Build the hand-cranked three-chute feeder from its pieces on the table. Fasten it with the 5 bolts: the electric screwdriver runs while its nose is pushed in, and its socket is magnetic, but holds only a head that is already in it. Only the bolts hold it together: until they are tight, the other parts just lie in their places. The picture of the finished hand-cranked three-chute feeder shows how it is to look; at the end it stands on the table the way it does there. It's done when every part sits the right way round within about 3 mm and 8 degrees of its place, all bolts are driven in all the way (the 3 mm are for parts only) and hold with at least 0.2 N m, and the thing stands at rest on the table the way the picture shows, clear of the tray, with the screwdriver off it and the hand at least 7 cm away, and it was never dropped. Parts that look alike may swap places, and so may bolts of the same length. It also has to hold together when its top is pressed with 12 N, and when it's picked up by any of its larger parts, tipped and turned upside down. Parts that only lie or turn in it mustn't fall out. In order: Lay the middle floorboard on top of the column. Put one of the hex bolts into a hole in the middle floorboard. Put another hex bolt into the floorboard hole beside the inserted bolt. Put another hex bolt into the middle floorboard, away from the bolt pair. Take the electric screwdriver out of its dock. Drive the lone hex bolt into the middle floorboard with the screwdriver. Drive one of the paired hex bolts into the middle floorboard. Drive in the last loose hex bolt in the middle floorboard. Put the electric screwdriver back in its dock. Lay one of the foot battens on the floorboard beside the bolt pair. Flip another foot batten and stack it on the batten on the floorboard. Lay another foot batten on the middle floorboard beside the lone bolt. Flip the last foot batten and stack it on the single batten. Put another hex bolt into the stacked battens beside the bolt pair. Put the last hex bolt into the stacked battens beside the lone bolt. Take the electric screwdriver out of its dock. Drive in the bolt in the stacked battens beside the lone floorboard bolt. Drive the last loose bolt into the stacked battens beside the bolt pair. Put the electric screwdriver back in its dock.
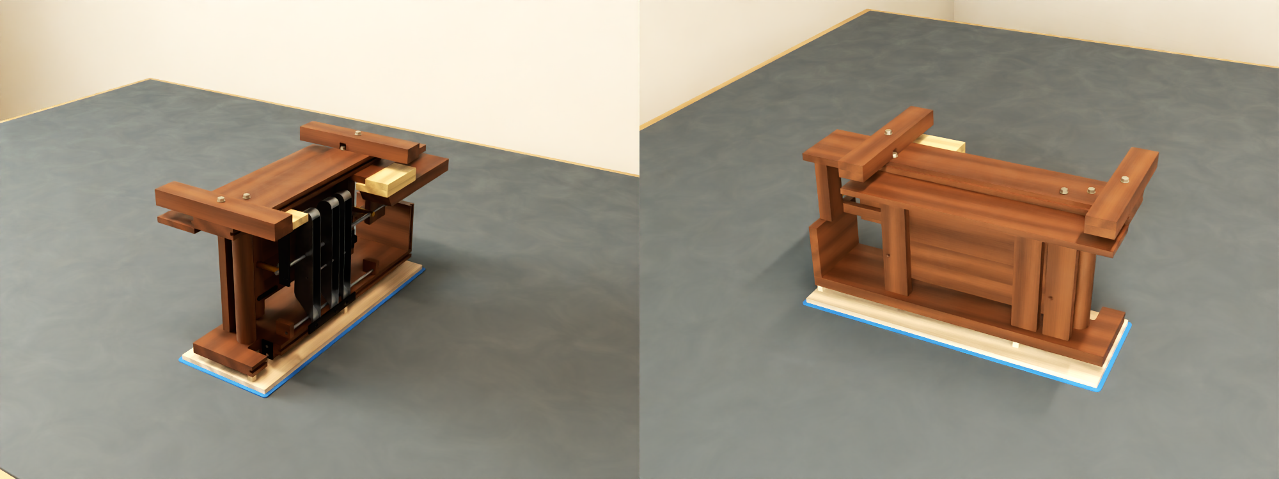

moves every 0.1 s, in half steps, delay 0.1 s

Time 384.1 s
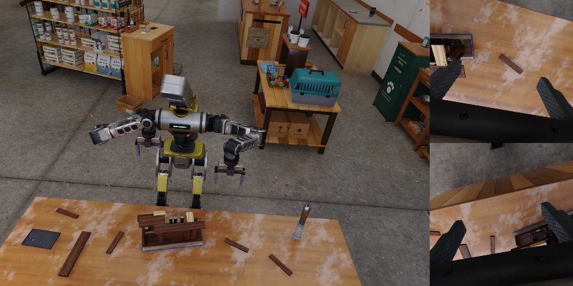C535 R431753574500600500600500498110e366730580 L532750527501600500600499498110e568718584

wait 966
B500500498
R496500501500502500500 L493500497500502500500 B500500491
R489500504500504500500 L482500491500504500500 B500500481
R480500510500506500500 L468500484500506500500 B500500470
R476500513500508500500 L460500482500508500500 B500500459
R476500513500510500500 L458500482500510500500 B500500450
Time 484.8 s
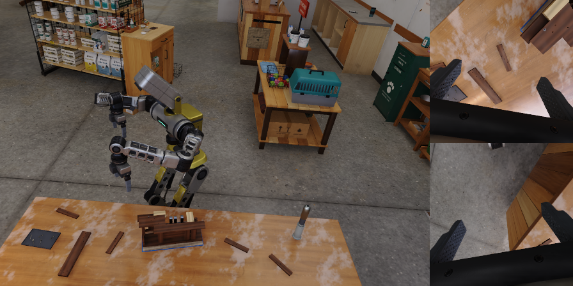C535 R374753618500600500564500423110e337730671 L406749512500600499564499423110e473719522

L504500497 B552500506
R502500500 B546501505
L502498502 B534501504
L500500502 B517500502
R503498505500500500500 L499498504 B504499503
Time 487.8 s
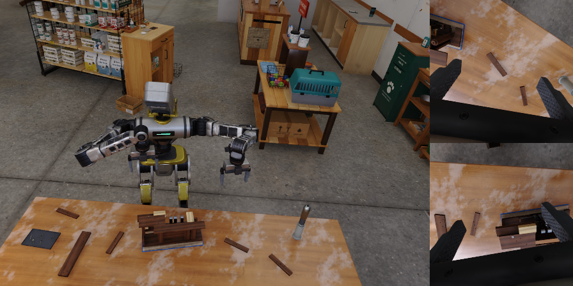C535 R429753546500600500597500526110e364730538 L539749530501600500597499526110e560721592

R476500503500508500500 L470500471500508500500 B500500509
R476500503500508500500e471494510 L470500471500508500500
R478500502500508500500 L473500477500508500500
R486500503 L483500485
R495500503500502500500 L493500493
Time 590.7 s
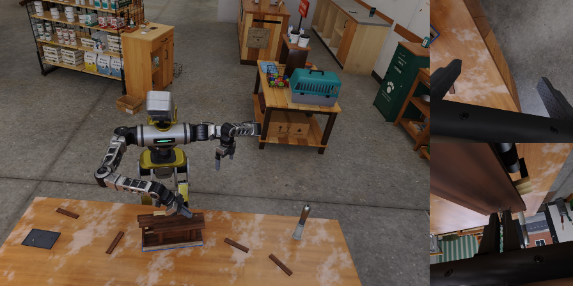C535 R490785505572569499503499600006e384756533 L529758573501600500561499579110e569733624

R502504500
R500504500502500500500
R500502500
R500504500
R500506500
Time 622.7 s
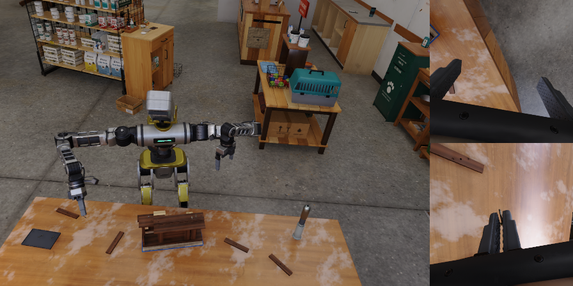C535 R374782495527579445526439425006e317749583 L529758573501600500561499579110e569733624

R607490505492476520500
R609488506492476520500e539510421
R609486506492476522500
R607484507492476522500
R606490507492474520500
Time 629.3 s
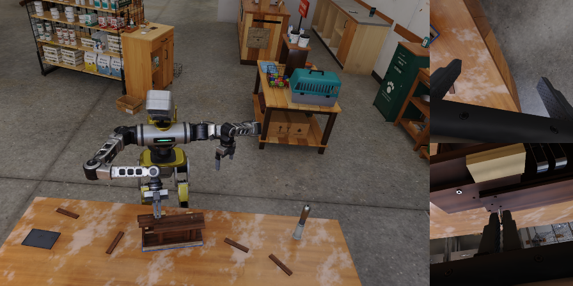C535 R452785499515577438597500524006e371747535 L529758573501600500561499579110e569733624

R502506500502500491500
R502506500503500493500
R504504499503500495500
R502504500
R500506500500500498500
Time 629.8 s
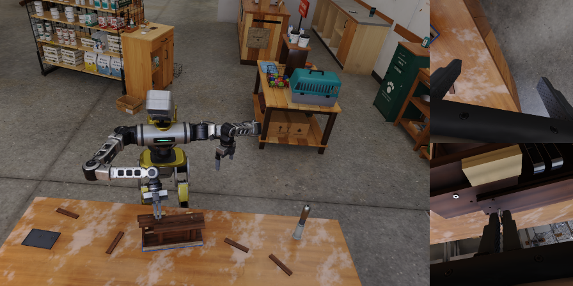C535 R452786499519578440597494524006e370748535 L529758573501600500561499579110e569733624

R498506500
R498508500
hold
hold
hold
hold
hold
hold
hold
hold
hold
hold
hold
hold
hold
hold
hold
hold
R498508498
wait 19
R496508499
hold
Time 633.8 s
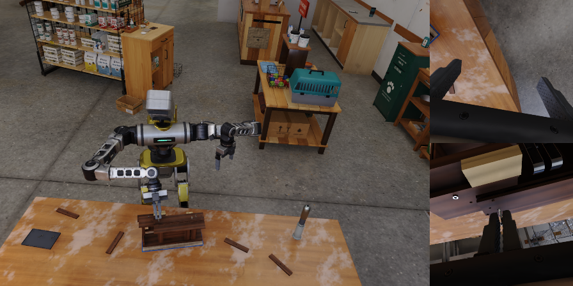C535 R452786499520577439597493524006e369749535 L529758573501600500561499579110e569733624

hold
hold
R500500500
hold
hold
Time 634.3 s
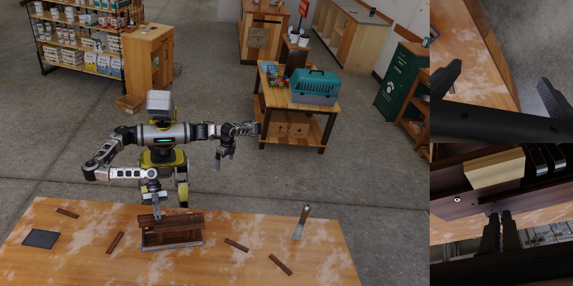C535 R452787498520577440597494524006e369749535 L529758573501600500561499579110e569733624

hold
hold
R500502502
R500504502
R500506500
R500504500
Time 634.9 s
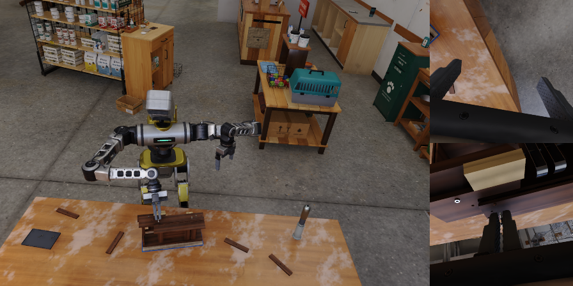C535 R452788499520577440597494523006e369749535 L529758573501600500561499579110e569732624

hold
hold
hold
hold
hold
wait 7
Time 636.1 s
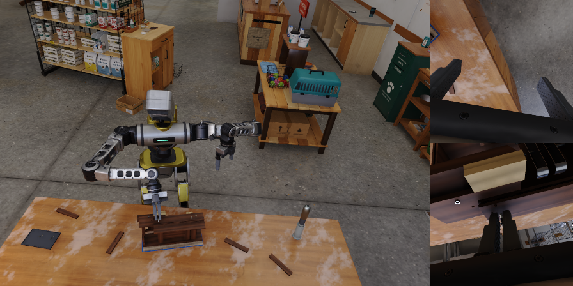C535 R452788499520577440597494524006e369749535 L529758573501600500561499579110e569733624

hold
hold
hold
hold
hold
hold
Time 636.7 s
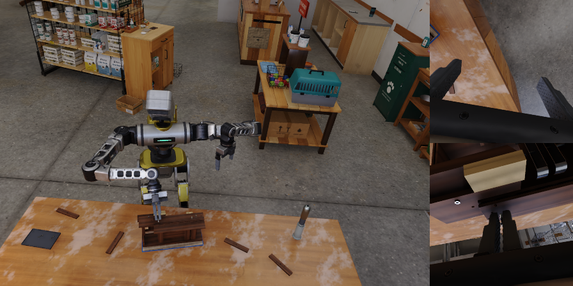C535 R452788499520577440597494524006e369749535 L529758573501600500561499579110e569733624

hold
hold
hold
hold
hold
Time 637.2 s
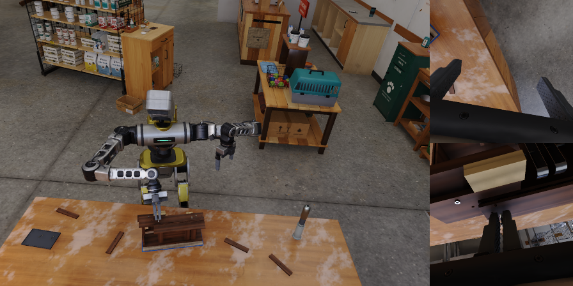C535 R452788499520577440597494524006e369749535 L529758573501600500561499579110e569733624

hold
hold
hold
hold
hold
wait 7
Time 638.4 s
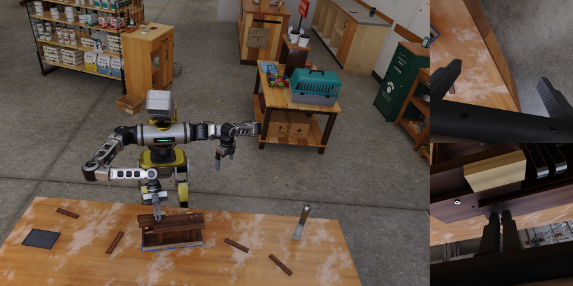C535 R452788499520577440597494524006e369749535 L529758573501600500561499579110e569733624

hold
hold
hold
hold
hold
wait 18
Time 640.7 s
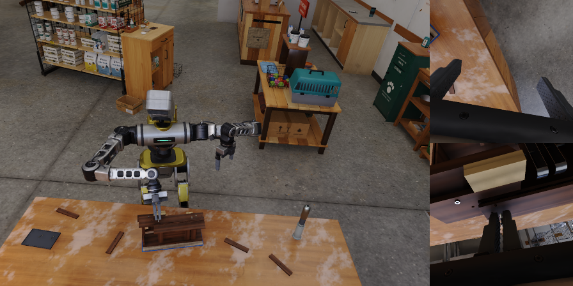C535 R452788499520577440597494524006e369749535 L529758573501600500561499579110e569733624

hold
hold
hold
hold
hold
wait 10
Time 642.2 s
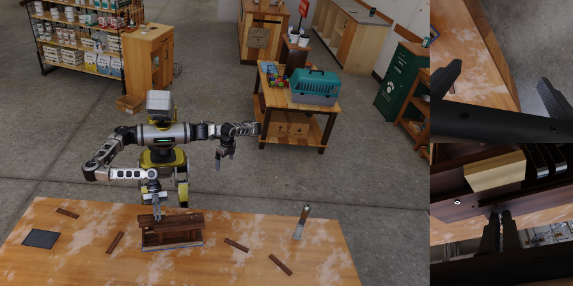C535 R452788499520577440597494524006e369749535 L529758573501600500561499579110e569733624

hold
hold
hold
hold
hold
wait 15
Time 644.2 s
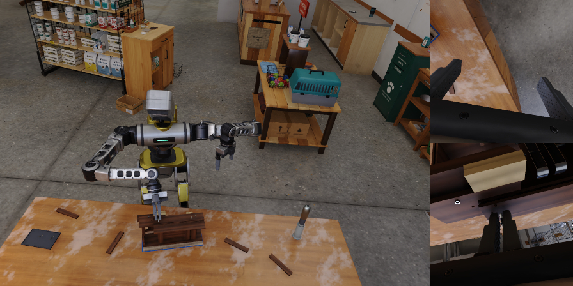C535 R452788499520577440597494524006e369749535 L529758573501600500561499579110e569733624

hold
hold
hold
hold
hold
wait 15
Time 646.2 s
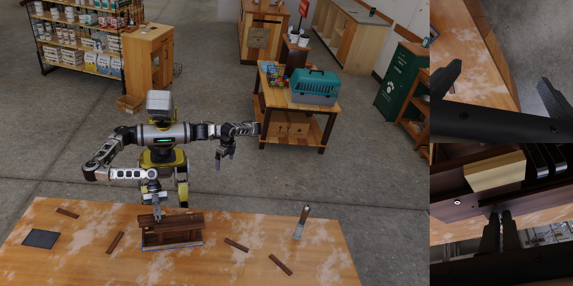C535 R452788499520577440597494524006e369749535 L529758573501600500561499579110e569733624

hold
hold
hold
hold
hold
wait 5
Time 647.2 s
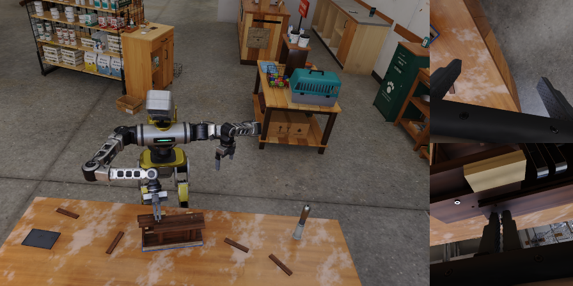C535 R452788499520577440597494524006e369749535 L529758573501600500561499579110e569733624

hold
hold
hold
hold
hold
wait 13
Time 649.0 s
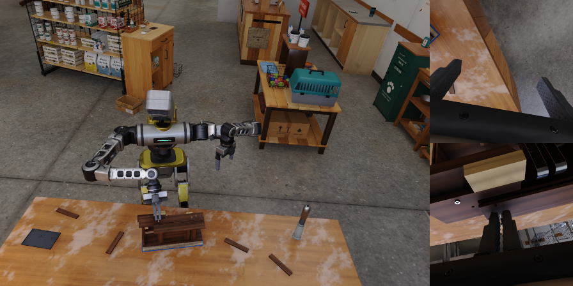C535 R452788499520577440597494524006e369749535 L529758573501600500561499579110e569733624

hold
R500500500500500500514
R500500500500500500508
hold
hold
hold
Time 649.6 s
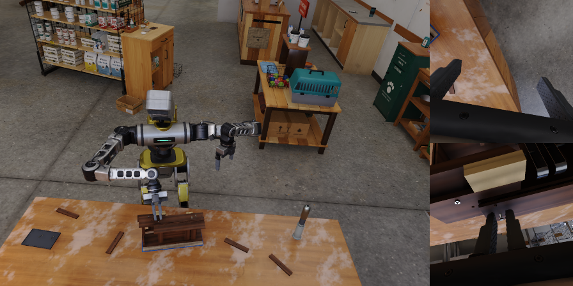C535 R452788499520577440597494524014e369749535 L529758573501600500561499579110e569733624

R498494502
R497486505
R497474507
R496466509
R498468509
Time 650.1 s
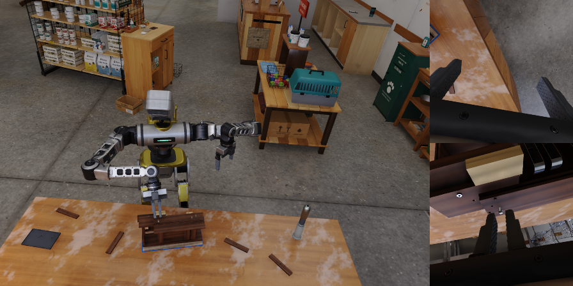C535 R451784500520577440597494524014e369748535 L529758573501600500561499579110e569733624

R499476504
R500480502
R500480500
R500484500
R500488500
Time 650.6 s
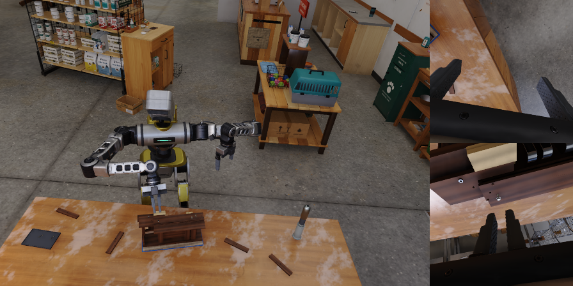C535 R451777501520577440597494523014e369744535 L529758573501600500561499579110e569733624

R500492500
hold
hold
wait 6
R504500499 L500500502 B500500504
R510500500500498500500 L504500507500498500500 B500500512
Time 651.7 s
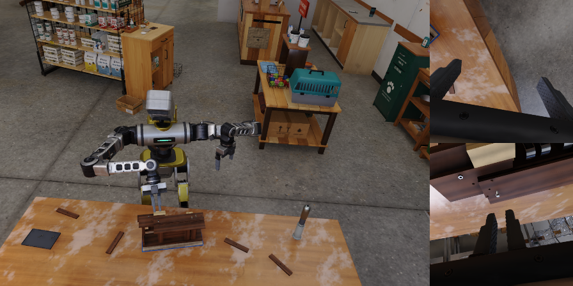C535 R452776501520577440597494524014e369743535 L529758574501600500561499579110e569733625

R521498502500496500500 L509500514500496500500 B500500520
R527498505500494500500 L514500520500494500500 B500500528
R530500506500492500500 L515500522500492500500 B500500535
R530500506500492500500 L511500522500492500500 B500500542
R530500506500494500500 L509500523500494500500 B500500548
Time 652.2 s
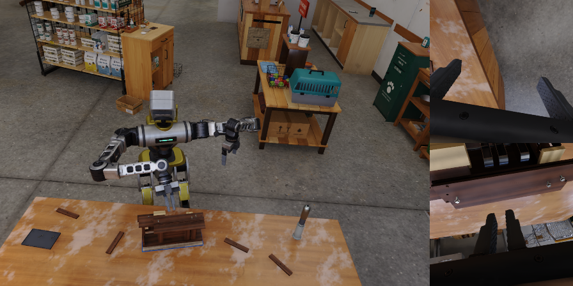C535 R470776504528577443592494538014e381743529 L536758587501600500549499587110e570735639

R528500509500494500500 L509500523500494500500e495502527 B500500555
R526500509500494500500 L508500521500494500500 B500500561
R525498511500494500500 L506498521500494500500e493500526 B500500566
R520498510500496500500 L506500519e491496524 B500500570
R516500509500496500500 L500522518509498506500 B500500574
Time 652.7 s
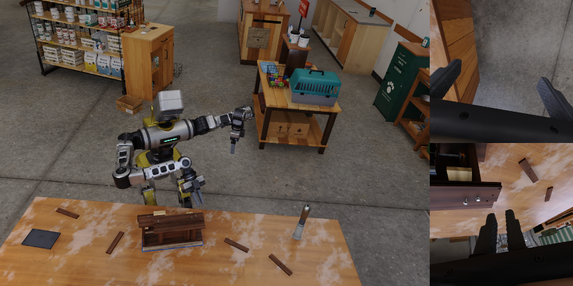C535 R508776520544578455577494564014e417743519 L545758619501600501520499598110e560736681

R514500509500496500500 L494524511 B500500577
R514500509500496500500 L495510505505500505500 B500500580
R510500510 L496500503 B500500582
R508500509500498498500 L496500501500498500500 B500500583
R505500505 L498502500 B500500584
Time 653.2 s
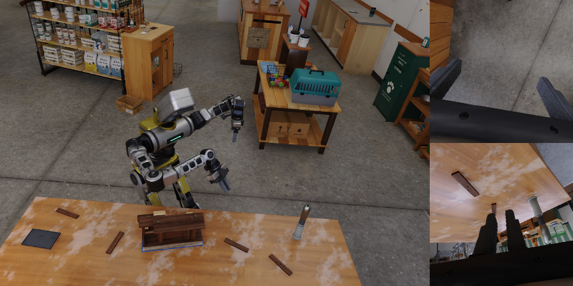C535 R538776545555578470554494584014e447743518 L543761650495600504492496600110e544737709

R503500504500498500500 B500500584
R500500502 B500500582
R498500498 B500500580
R496500493500502500500 L502498500500502500500 B500500577
R496500491 B500500574
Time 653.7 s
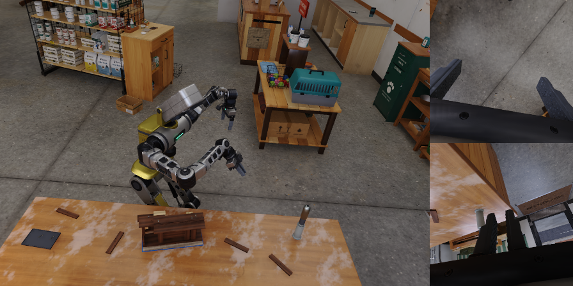C535 R560776580562578489525494597014e482743526 L532761680494600502462496592110e515738738

R496498489500502500500 L504498499 B500500570
R495498487500504498500 L504496499502500498500 B500500565
R494500483 L511476496500500488500 B500500560
R494502479500504500500 L513476491498502488500 B500500554
R495500476500504502500 L511490485499504496500e517494494 B500500548
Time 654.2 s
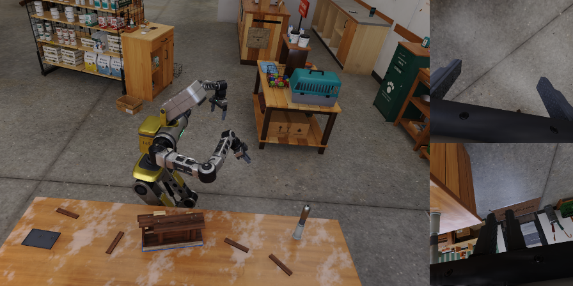C535 R568776609564577504502494600014e509744540 L518758703500600500439500579110e481736755

R497500476500506500500 L513502485500506500500 B500500541
R497500474500506500500 L515504485500506500500e525498493 B500500534
R494502473500506500500 L517500482500506500500 B500500527
R496500470500506500500 L517500482500506502500 B500500519
R498502468500508500500 L519500482500506500500e525494491 B500500511
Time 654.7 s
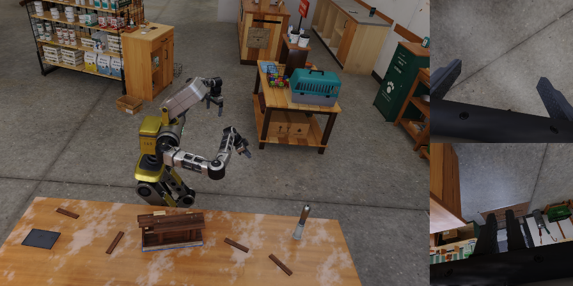C535 R569776618563577508495494600014e517743544 L513758707500600500434499575110e472735757

R497500466500508500500 L519500482500506500500
R496500470500506500500 L517500482500506500500
R498498478500504500500 L512498487500506500500
R498500488 L507500493
R499500496500502500500
